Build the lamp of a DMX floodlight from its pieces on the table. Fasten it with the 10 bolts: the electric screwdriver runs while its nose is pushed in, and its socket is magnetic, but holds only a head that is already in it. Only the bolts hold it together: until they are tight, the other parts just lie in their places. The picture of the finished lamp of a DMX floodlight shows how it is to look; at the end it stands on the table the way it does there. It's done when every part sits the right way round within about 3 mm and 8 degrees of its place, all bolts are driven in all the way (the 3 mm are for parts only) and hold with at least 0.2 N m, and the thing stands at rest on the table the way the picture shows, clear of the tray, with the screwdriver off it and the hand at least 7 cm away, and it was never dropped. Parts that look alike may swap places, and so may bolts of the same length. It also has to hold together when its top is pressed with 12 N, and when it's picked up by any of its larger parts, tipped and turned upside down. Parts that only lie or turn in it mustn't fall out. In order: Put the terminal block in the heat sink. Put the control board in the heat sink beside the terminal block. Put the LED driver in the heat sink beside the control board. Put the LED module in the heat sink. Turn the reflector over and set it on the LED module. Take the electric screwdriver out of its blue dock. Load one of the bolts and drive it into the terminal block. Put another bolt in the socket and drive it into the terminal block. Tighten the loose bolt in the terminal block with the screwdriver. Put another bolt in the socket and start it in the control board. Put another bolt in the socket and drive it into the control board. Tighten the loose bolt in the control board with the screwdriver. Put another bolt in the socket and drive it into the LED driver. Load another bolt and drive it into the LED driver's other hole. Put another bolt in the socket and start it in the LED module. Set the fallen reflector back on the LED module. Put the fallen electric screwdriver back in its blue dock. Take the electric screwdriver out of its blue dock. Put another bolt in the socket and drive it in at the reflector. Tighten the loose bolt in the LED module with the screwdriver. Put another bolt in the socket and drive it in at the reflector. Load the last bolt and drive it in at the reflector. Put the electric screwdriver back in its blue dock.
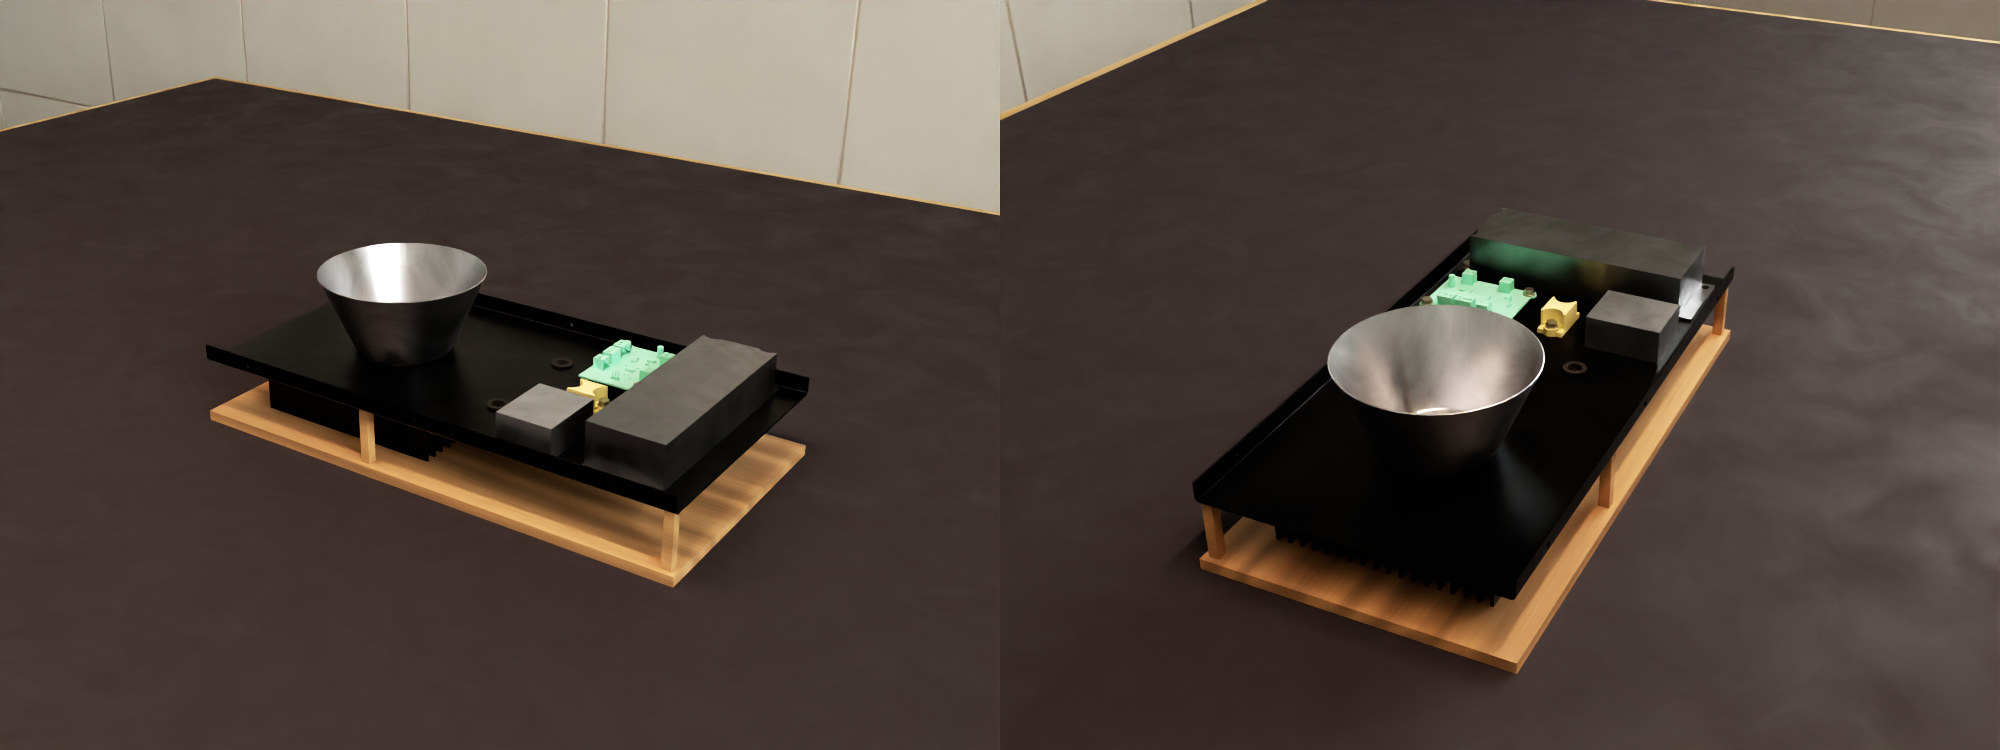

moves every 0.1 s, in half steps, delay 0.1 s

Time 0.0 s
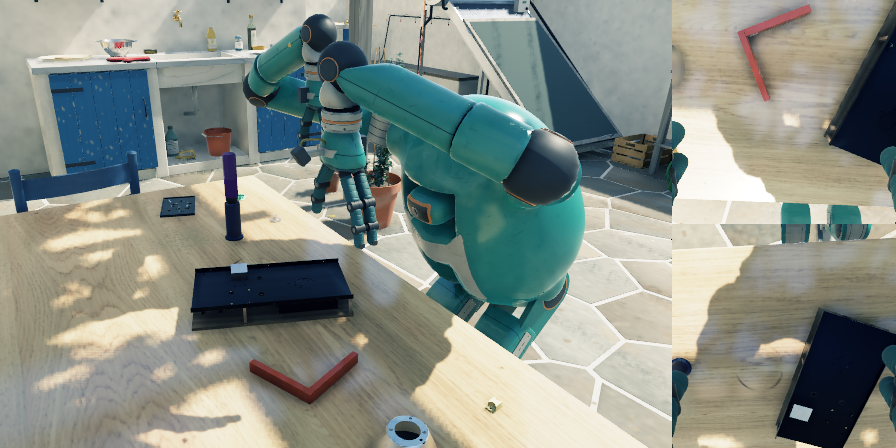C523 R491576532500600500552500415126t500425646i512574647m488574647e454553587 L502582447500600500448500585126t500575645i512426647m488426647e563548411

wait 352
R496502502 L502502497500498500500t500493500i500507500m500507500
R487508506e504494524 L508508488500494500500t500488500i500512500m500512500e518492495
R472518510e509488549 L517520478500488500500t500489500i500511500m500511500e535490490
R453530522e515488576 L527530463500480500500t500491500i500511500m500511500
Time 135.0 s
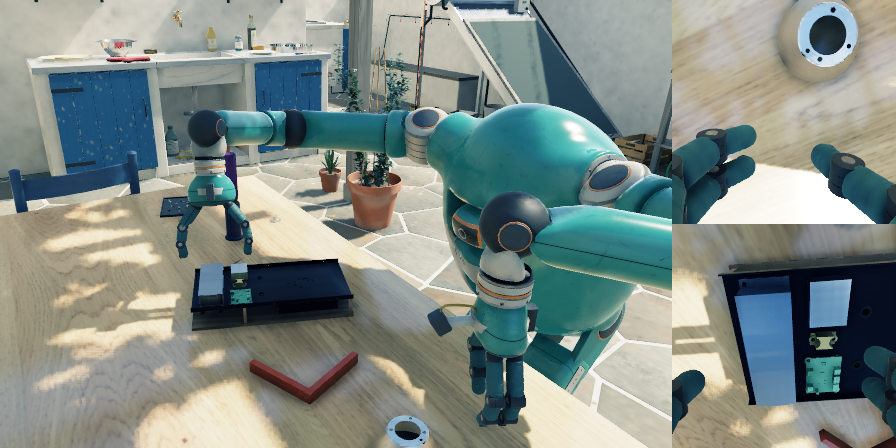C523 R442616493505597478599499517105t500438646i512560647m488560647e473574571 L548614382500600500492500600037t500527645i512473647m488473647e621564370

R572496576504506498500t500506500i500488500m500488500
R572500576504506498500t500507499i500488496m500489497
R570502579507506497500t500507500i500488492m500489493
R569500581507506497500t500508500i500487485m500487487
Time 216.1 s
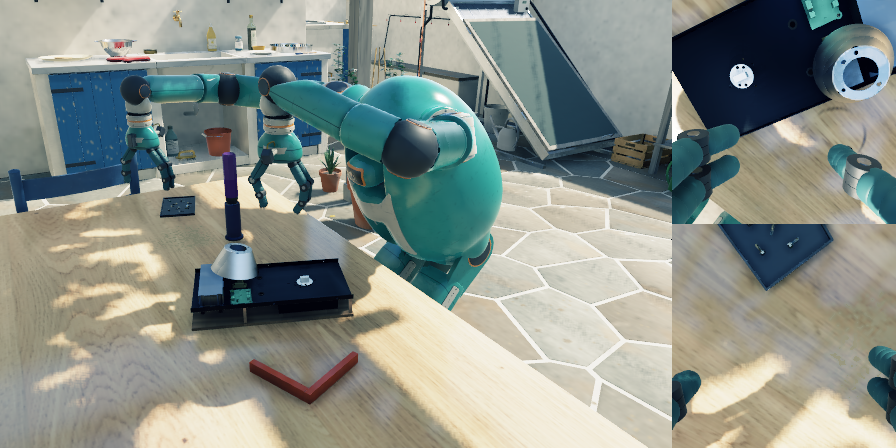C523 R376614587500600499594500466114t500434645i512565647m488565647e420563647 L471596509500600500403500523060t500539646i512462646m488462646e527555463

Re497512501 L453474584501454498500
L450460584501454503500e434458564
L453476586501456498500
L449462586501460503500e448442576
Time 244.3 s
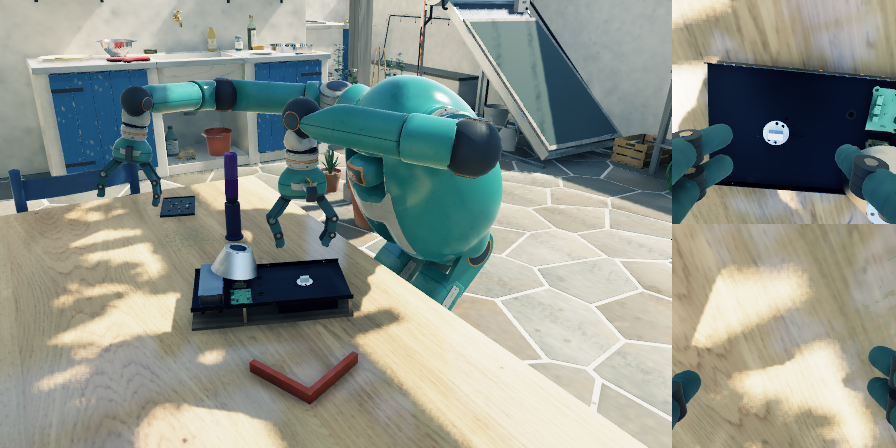C523 R371617565482598490598519511114t500434645i512565647m488565647e419566635 L485608486499600500403499477069t500544646i512458646m488457646e553555456

L545522420
L534518441498504499500
R500500500 L522510462
L510504480
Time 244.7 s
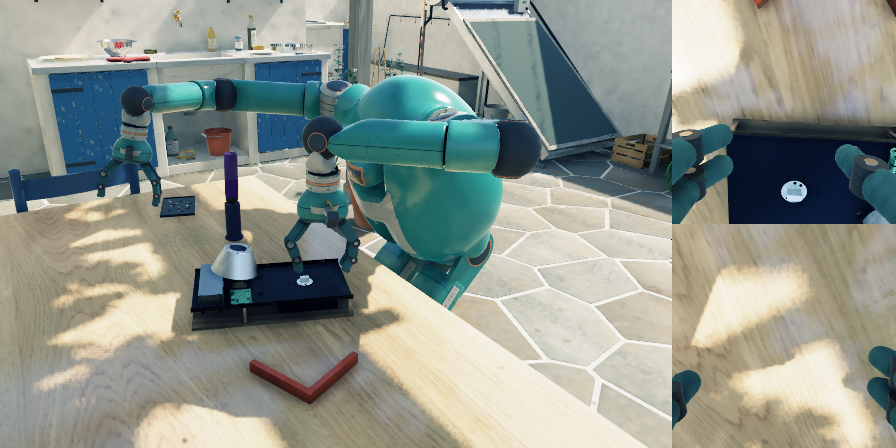C523 R371617565482598490598519511114t500434645i512565647m488565647e419566635 L494613470499600500402499480069t500544646i512458646m488457646e568555456

L503502492
hold
hold
hold
hold
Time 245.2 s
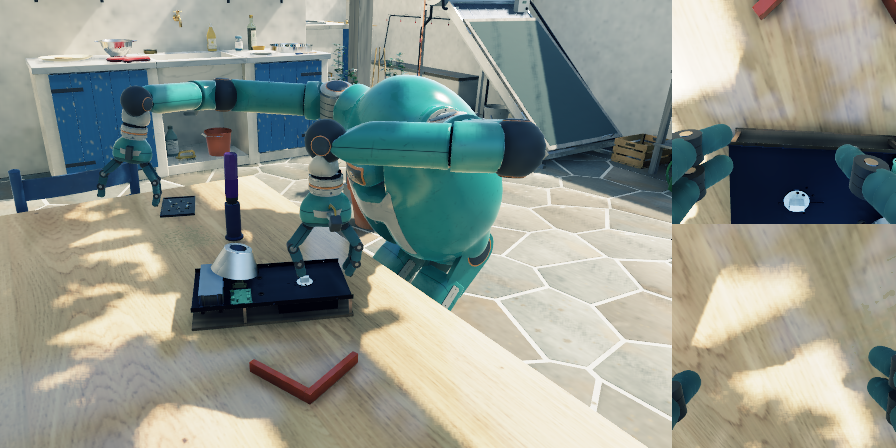C523 R371617565482598490598519511114t500434645i512565647m488565647e419566635 L496614467500600500402500480069t500544646i512458646m488457646e570554456

B500501500
B500503500
B500506500
B500510500
L501500498 B500513500
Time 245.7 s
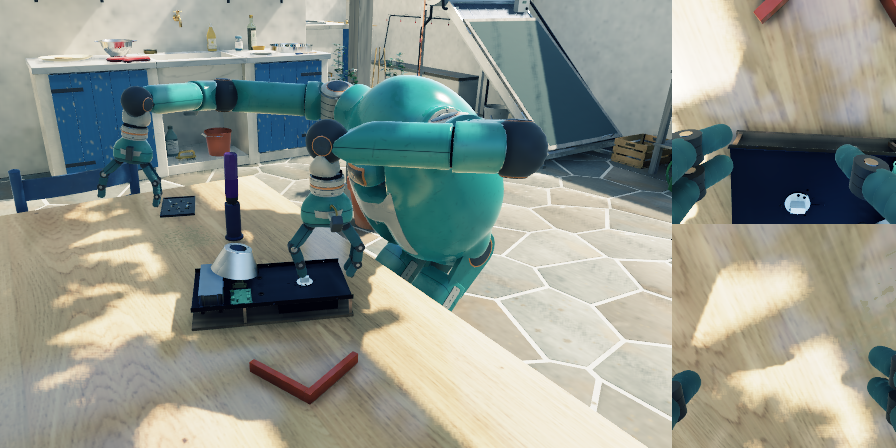C523 R372617563482598490598519511114t500434645i512565647m488565647e420566634 L497614466500600500402500481069t500544646i512458646m488457646e571554455

B500517500
B500520500
B500522500
B500525500
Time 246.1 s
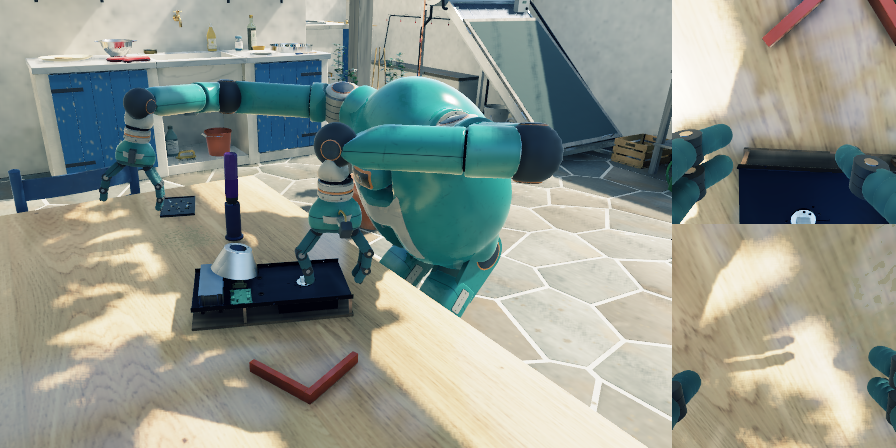C523 R376617557482598490598519511114t500434645i512565647m488565647e423566628 L501614459500600500402500481069t500544646i512458646m488457646e574554449

B500528500
B500530500
B500532500
B500534500
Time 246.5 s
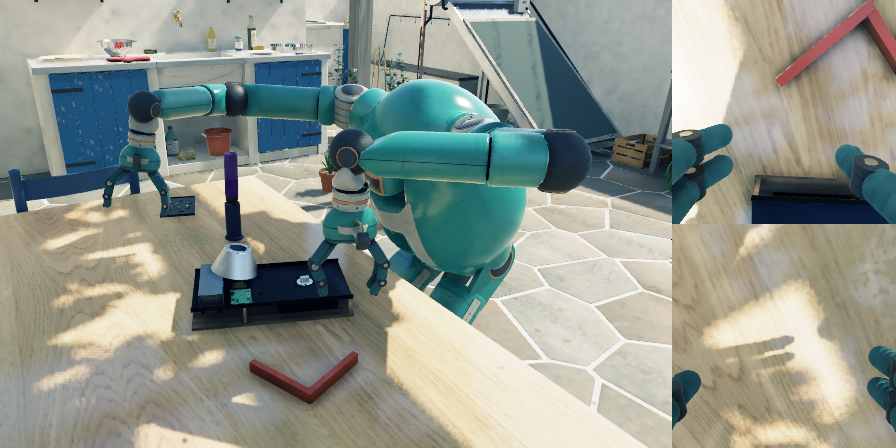C523 R382617548482598490598519511114t500434645i512565647m488565647e430566618 L506614450500600500402500480069t500544646i512458646m488457646e580554439

B500536500
B500537500
B500538500
B500539500
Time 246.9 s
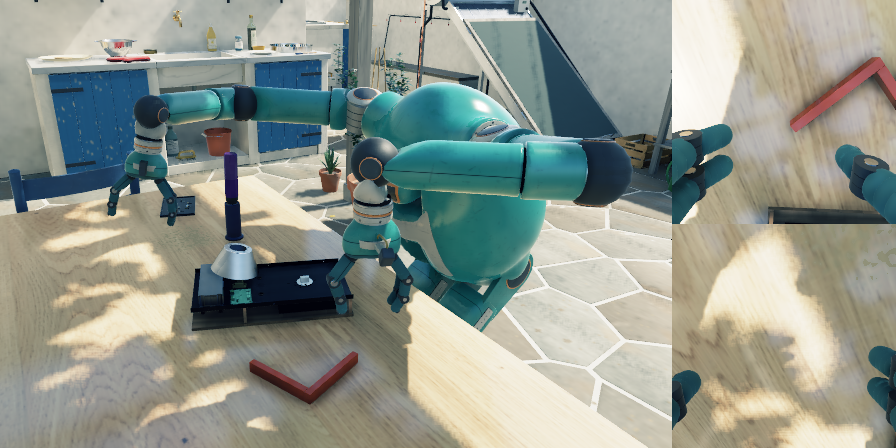C523 R391617533482598490598519511114t500434645i512565647m488565647e437566605 L515614436500600500402500480069t500544646i512458646m488457646e588554426

B500539500
B500540500
B500540500
B500540500
